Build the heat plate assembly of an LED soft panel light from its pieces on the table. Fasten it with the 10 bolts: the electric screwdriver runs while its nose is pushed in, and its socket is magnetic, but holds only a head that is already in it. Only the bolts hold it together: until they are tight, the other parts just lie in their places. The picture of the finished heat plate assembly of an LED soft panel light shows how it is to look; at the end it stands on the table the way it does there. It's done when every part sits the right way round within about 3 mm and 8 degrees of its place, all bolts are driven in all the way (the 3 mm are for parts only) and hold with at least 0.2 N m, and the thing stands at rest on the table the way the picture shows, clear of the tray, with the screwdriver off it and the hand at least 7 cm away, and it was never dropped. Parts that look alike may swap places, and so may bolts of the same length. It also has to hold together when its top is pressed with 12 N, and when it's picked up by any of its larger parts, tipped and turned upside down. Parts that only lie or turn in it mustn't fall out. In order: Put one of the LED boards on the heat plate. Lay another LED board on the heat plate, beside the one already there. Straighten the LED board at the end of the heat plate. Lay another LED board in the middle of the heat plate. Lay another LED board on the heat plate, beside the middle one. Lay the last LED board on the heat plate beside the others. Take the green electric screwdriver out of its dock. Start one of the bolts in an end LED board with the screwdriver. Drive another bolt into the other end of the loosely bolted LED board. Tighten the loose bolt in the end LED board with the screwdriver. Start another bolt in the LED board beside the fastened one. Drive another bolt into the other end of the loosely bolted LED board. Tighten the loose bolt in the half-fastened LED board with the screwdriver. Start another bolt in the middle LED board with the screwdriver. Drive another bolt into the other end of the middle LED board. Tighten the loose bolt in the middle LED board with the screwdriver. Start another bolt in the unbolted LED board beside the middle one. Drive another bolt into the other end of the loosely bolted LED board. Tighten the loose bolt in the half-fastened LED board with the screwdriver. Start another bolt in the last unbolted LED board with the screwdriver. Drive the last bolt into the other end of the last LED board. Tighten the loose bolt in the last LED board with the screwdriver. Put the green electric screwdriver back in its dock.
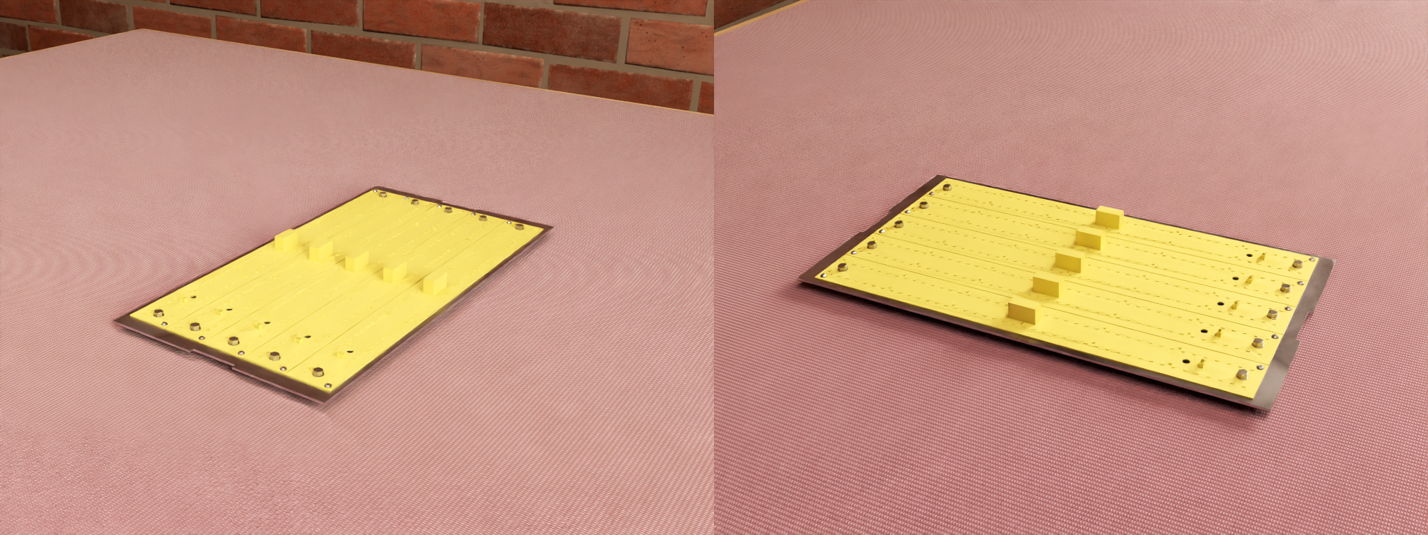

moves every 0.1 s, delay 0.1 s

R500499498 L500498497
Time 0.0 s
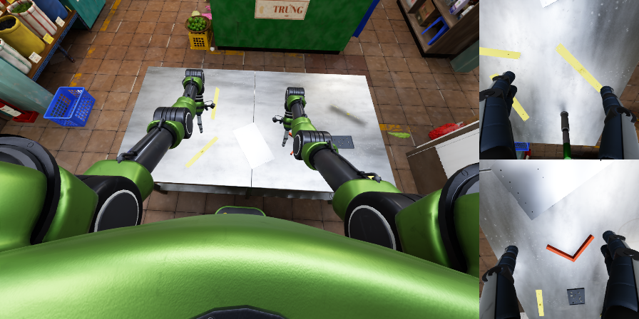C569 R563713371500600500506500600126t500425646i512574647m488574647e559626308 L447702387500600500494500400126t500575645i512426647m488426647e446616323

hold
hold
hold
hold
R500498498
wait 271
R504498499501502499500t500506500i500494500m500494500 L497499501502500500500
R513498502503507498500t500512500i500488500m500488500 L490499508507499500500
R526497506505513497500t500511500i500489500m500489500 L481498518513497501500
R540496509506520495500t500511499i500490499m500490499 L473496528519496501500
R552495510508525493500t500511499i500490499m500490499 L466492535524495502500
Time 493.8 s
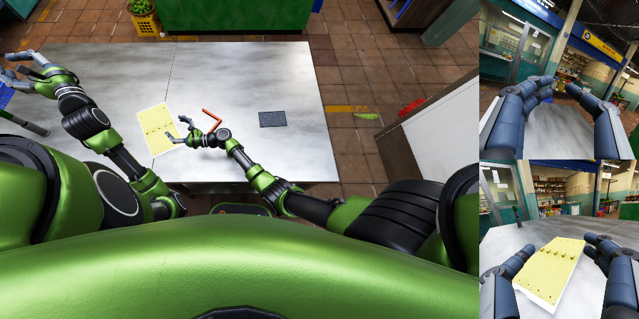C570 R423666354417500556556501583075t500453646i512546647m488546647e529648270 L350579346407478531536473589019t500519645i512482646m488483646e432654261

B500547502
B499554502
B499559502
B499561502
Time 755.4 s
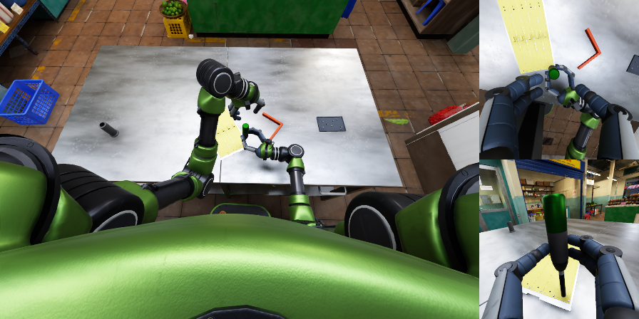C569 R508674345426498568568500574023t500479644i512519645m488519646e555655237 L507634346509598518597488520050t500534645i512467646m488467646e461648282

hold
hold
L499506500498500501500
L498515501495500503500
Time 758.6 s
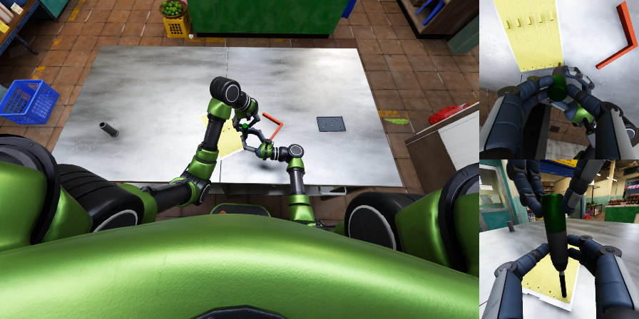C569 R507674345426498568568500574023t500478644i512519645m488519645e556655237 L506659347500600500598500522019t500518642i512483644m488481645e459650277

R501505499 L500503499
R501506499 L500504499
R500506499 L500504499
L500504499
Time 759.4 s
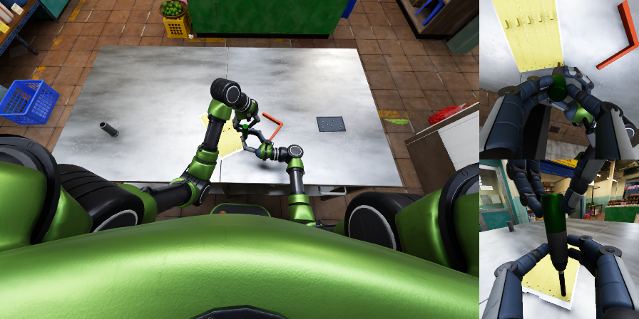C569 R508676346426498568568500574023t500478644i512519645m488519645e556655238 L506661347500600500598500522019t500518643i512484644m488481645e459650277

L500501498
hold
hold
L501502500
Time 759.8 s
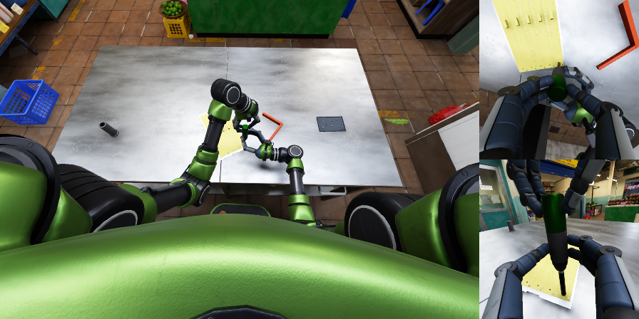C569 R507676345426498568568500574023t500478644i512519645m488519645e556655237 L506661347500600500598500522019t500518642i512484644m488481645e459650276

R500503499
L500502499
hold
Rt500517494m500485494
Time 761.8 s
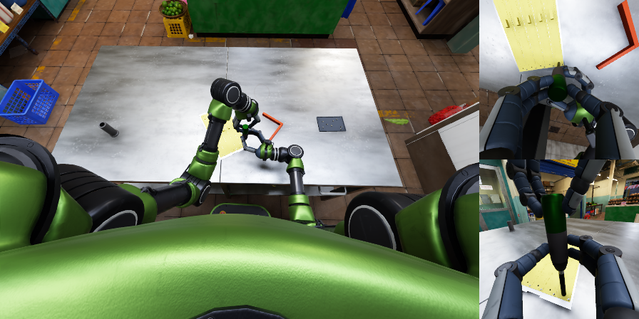C569 R507676345426498568568500574023t500478644i512519645m488519645e556655237 L506660347500600500598500522021t500519643i512483645m488480645e459650277

Lt500503500i500496500m500496500
Lt500506500i500491500m500494500
Lt500508502i500490501m500494501
Lt500506502i500493501
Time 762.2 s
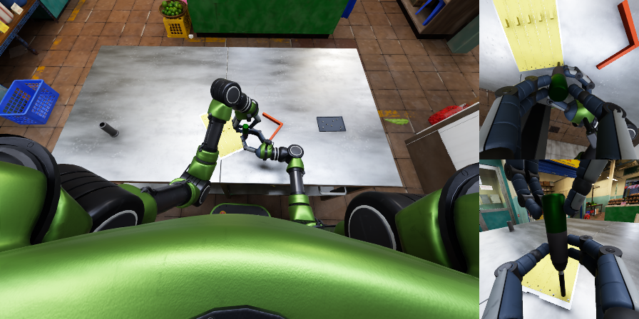C569 R508675345426498568568500574023t500479644i512519645m488519645e556655237 L506660346500600500598500522027t500523643i512480645m488477646e459650276

hold
hold
Lm500499500
hold
hold
hold
hold
hold
hold
hold
hold
hold
hold
hold
hold
Rm500486495
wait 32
L499494500t500505500i500495500m500496500
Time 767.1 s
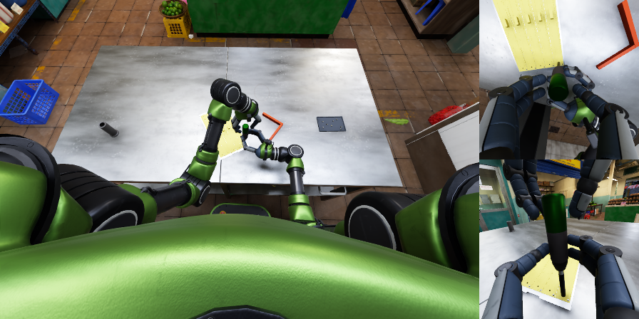C569 R508675345426498568568500574023t500479644i512519645m488519645e556655237 L506660346500600500598500522041t500530645i512472646m488471646e458650276

L499484501
R497501496502500497500 L499471501502500499500
R493501491507500492500 L499459498504500498500m500498500
R488502486513500488500 L499454495507500497500
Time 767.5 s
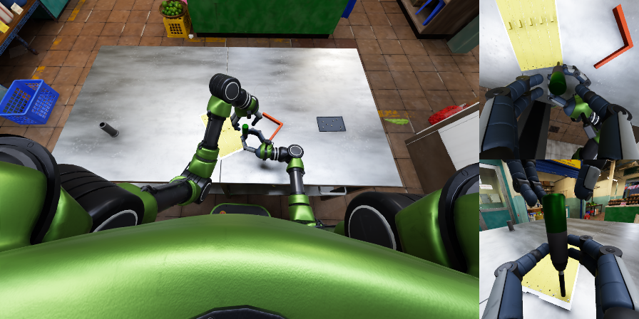C569 R507675345426498568568498574023t500479644i512519645m488519645e556655237 L506654347501600501598499522050t500534645i512468646m488468646e459649278

R486503482516500485500t500518493 L499453494510500496500
R485505481517500484500i500486495 L499458494511500495500
R485507481517500483500 L499466495510500495500
R487507484515500486500 L499475496508500496500
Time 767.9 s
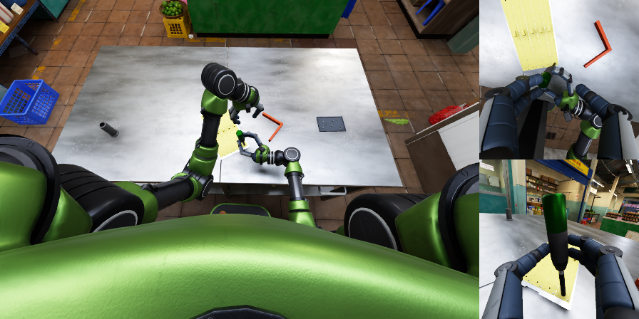C569 R503676340426498567566477572023t500479644i512519645m488519646e556655231 L506641346505599511597493521050t500534645i512467646m488467646e461648281

R491505489510500491500 L499486497
R494501493
R496496495
R496494496
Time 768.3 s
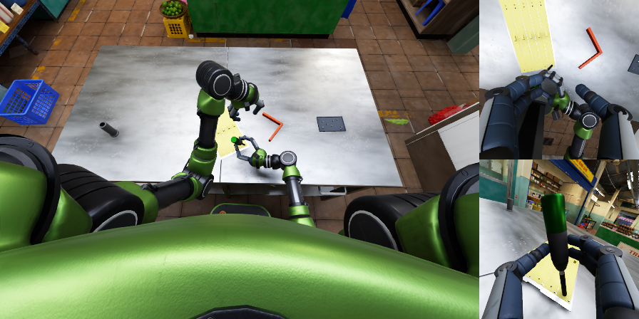C569 R500677336426498567562460567023t500479644i512519645m488519646e557654227 L506634345508598518597488521050t500534645i512467646m488467646e461648282

hold
hold
hold
hold
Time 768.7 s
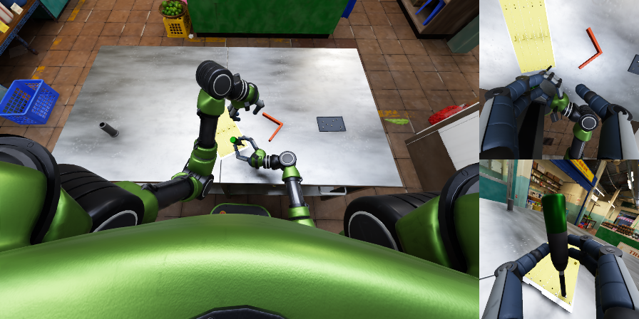C569 R499676335426498567562459567023t500479644i512519645m488519646e557654225 L506634345508598518597488521050t500534645i512467646m488467646e461648281

R500499499
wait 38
Rm500485494
hold
hold
hold
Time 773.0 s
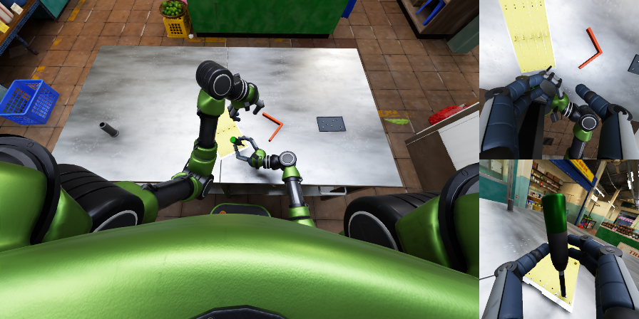C569 R499676335426498567562459567023t500479644i512519645m488519645e557654225 L506634345508598518597488521050t500534645i512467646m488467646e461648281

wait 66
R500498499
R504492500500501500500
R510484501499501501500
R524482505499503502500
R537483510498505504500
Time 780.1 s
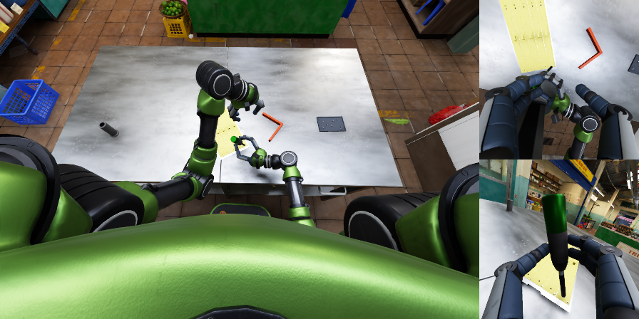C569 R500674335426498568562460567023t500479644i512519645m488519645e557654224 L506634345508598518597488521050t500534645i512467646m488467646e461648281

R549486515498507505500
R555487518497507505500
R558488519497508505500
R559488519497508505500m500486495
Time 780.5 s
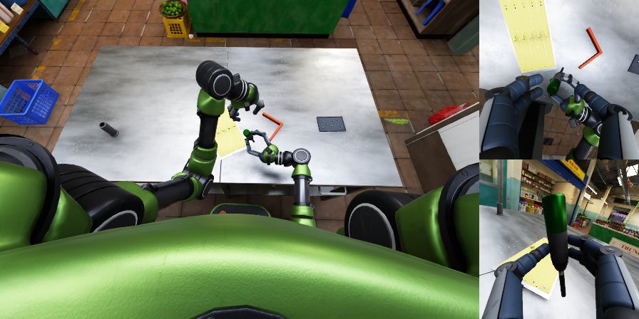C569 R515669340431497572569465564023t500479644i512519645m488519645e554654226 L506634345508598518597488521050t500534645i512467646m488467646e461648282

R559488519497508506500
R559488519497508506500
R559491519497508506500
R559494518497508505500
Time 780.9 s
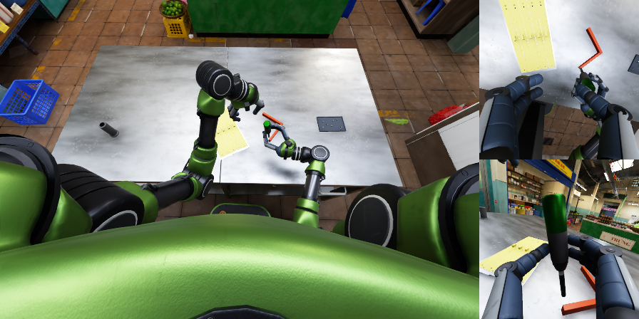C569 R532666346437496578575471559023t500479644i512519645m488519645e552655233 L506634345508598518597488521050t500534645i512467646m488467646e461648281

R559498518497508505500
R559499518497508505500
R559499519497508505500
R560499519497508506500
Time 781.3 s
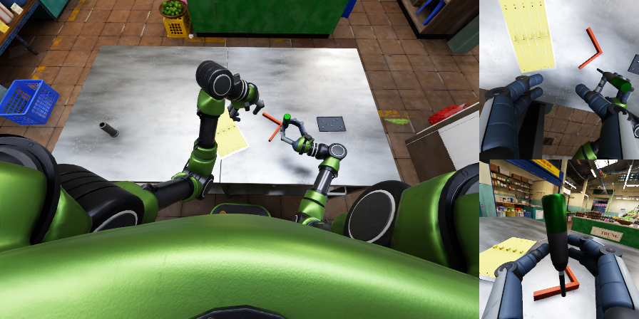C569 R555665353445495584582479553023t500479644i512519645m488519645e556655242 L506634345508598518597488521050t500534645i512467646m488467646e461648281

R561499519497508506500 L499499499
R563500519497508505500
R563502518497508505500
R563503517496509505500
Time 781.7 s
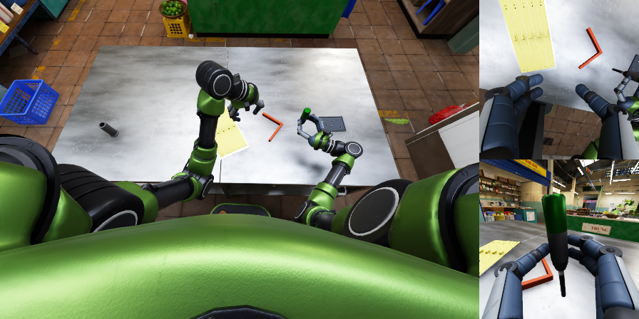C569 R576665360453495588588487546023t500479644i512519645m488519645e564655252 L506634345508598518597488521050t500534645i512467646m488467646e461648281

R560504517496508505500
R557504516497508505500
R554504515497508505500
R550503513497507504500
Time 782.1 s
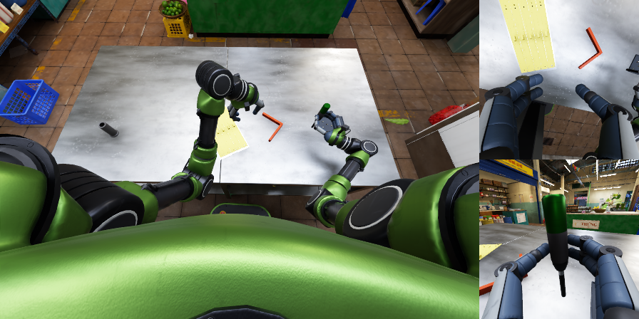C569 R595666366461496592592493539023t500479644i512519645m488519645e575651262 L506634345508598518597488521050t500534645i512467646m488467646e461648281

R543503512497506503500
R534504510498505502500
R522509507
R511512504499502501500
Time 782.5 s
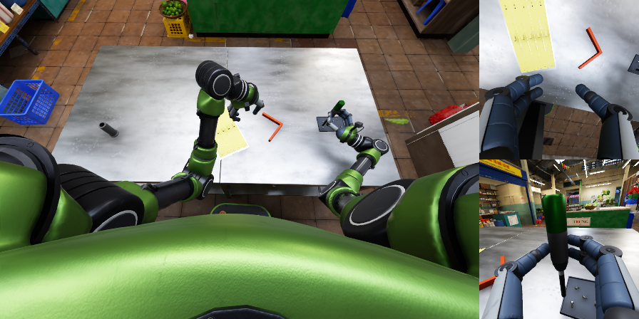C570 R612668371468497595595499532023t500479644i512519645m488519645e585647268 L506634345508598518597488521050t500534645i512467646m488467646e461648281

R503510501
hold
hold
hold
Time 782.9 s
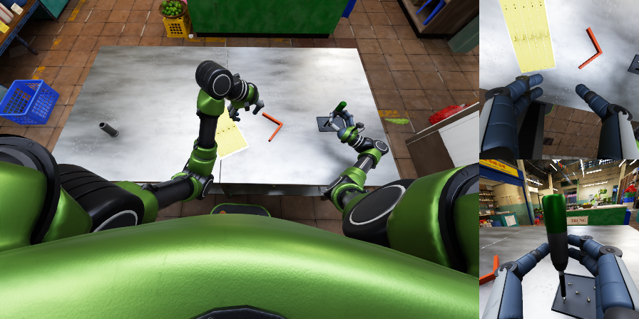C570 R617672372470497595595500530023t500479644i512519645m488519645e589645271 L506634345508598518597488521050t500534645i512467646m488467646e461648281

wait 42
R498500499
R498503499
R498504499
R498504499
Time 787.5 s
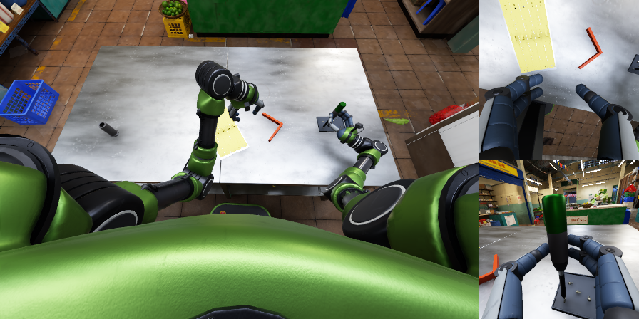C569 R616673372470498595595500530023t500479644i512519645m488519645e589645271 L506634345508598518597488521050t500534645i512467646m488467646e461648281

R499503499
R499502500
hold
R499500500
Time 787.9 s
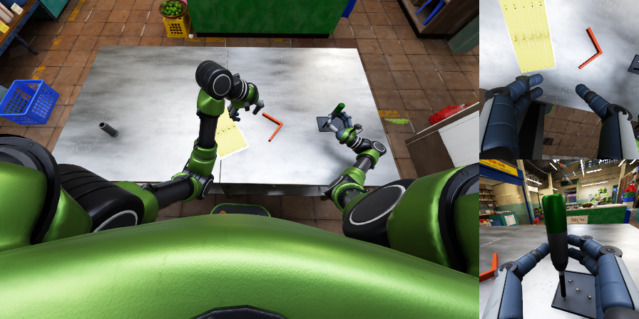C570 R616675372470498595595500530023t500479644i512519645m488519645e589644271 L506634345508598518597488521050t500534645i512467646m488467646e461648281

hold
R499500499
R499500499
R499500498
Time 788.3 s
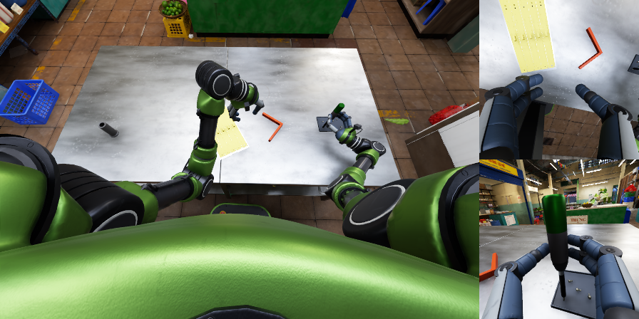C570 R616675372470498595595500530023t500479644i512519645m488519645e589644272 L506634345508598518597488521050t500534645i512467646m488467646e461648281

R498500498
hold
R499498499
hold
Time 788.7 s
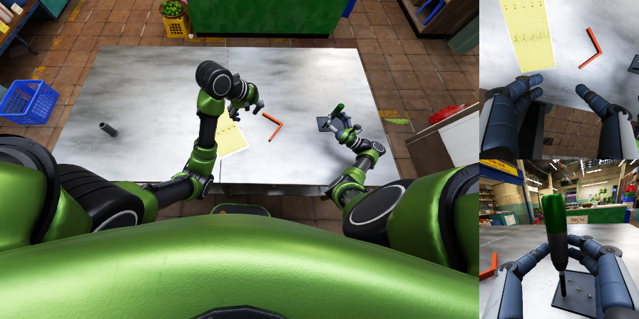C569 R616676372470498595595500530023t500479644i512519645m488519645e589644272 L506634345508598518597488521050t500534645i512467646m488467646e461648281

hold
hold
hold
hold
hold
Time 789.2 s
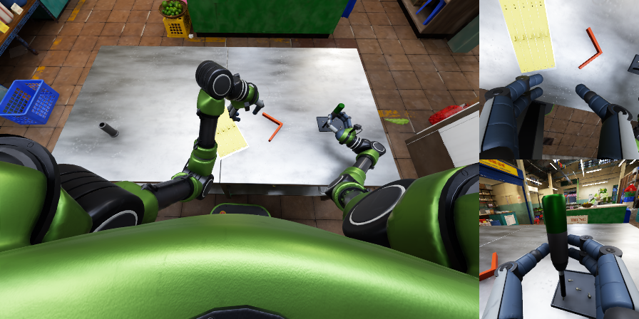C570 R616675372470498595595500530023t500479644i512519645m488519645e589644272 L506634345508598518597488521050t500534645i512467646m488467646e461648281

hold
hold
R497499500500502500500
R495499501501505500500
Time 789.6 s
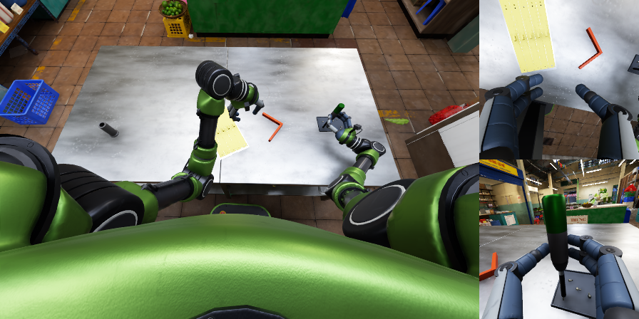C570 R616675372470498595595500530023t500479644i512519645m488519645e589644272 L506634345508598518597488521050t500534645i512467646m488467646e461648281

R493500502501510500500
R493501501500516500500
R493500500500520500500
R494500499500523500500
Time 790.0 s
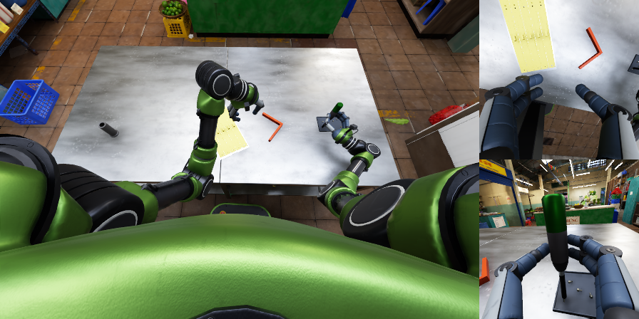C569 R615676373480497598598500520023t500479644i512519645m488519645e584647268 L506634345508598518597488521050t500534645i512467646m488467646e461648281

R494500499500523500500
R494500499500524500500
R495500499500524500500
R495500499500524500500
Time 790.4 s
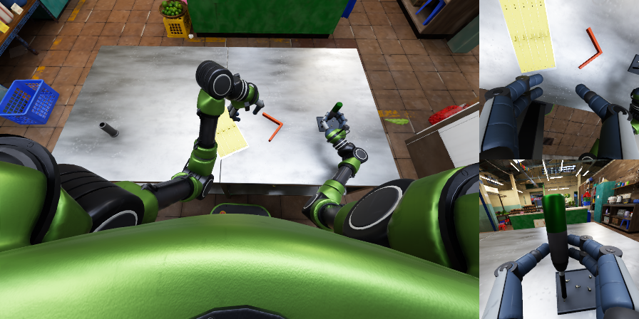C569 R614676374510498600600500490023t500479644i512519645m488519645e571653258 L506634345508598518597488521050t500534645i512467646m488467646e461648282

R494500499501522500500
R493500500501518500500
R493500501500513500500
R495499500
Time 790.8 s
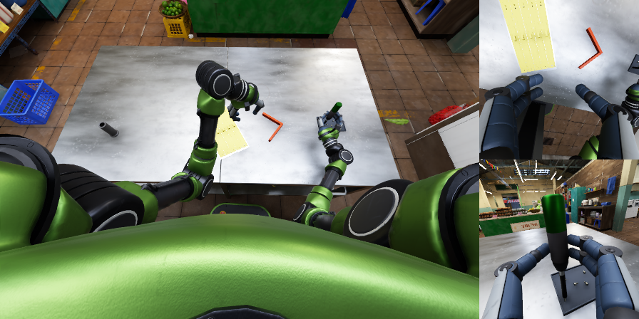C569 R613676374533497594594500467023t500479644i512519645m488519646e561655250 L506634345508598518597488521050t500534645i512467646m488467646e461648282

R497499500
Rt500517494
R499498500
R499496499
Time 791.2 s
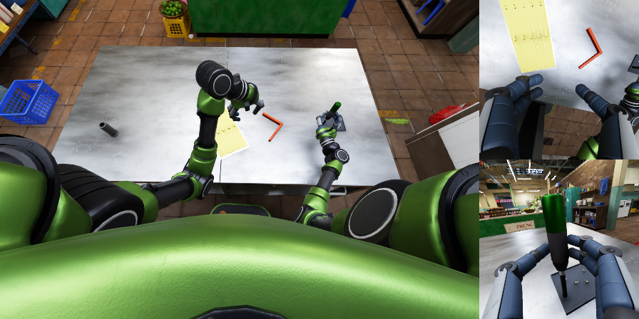C569 R612676374537498593593500463023t500479644i512519645m488520646e560655248 L506634345508598518597488521050t500534645i512467646m488467646e461648282

R499493498
R499490498
R499488498
R499486499
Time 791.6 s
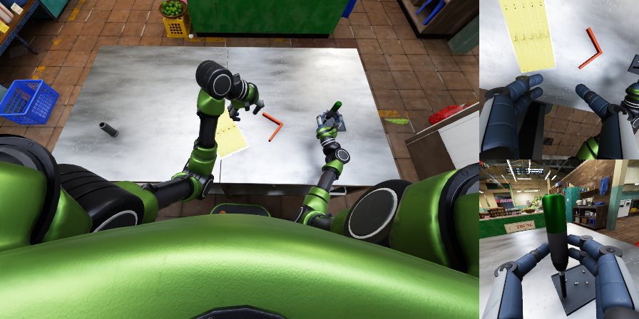C569 R612674374537498593593500463023t500479644i512519645m488519646e559655247 L506634345508598518597488521050t500534645i512467646m488467646e461648281

R499487500
R499490500501500500500
hold
hold
